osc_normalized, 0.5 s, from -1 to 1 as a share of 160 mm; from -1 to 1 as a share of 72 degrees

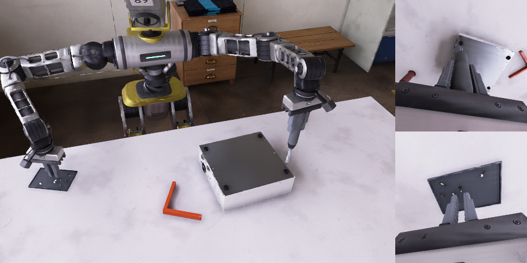R 333 -433 798, -1 1 -100, -37 -93 0, 12. L 572 361 1044, -1 0 -100, 13 -99 0, 30. Base. Camera 1271 -139 1710, -74 19 -65, 25 97 0

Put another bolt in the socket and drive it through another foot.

[0.000, 0.000, 0.000, 0.000, 0.000, 0.000, 0.78, 0.005, 0.017, -0.006, 0.000, 0.000, 0.000, 1.00, 0.000, 0.000, 0.000]
